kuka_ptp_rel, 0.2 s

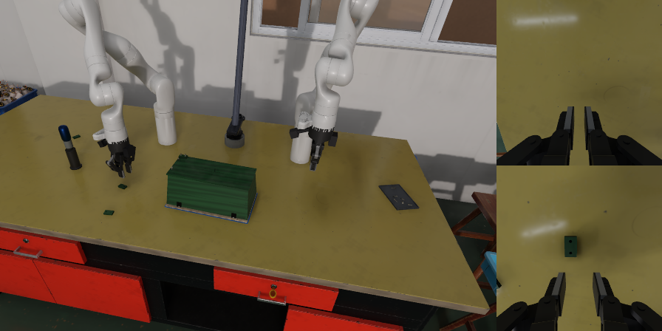R joints -36 40 -50 116 43 45 36, 438 -343 85, 0 0 -100, -97 24 0, 30. L joints -41 19 -47 105 16 62 82, 430 359 231, 0 -1 -100, -100 6 0, 11. Camera 1310 262 809, -81 -11 -58, -17 98 5

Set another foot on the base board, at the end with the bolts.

R: PTP_REL {A1 -0.46, A2 1.77, A3 1.90, A4 -0.09, A5 1.97, A6 -1.57, A7 0.53}
